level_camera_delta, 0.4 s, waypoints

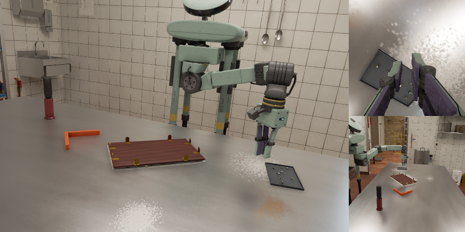R 310 319 749, 0 100 0, -39 0 92, 14. Base. Camera 403, 2 29 96, 100 -8 0

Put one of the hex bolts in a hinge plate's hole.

R536515490500464500498 B500500500
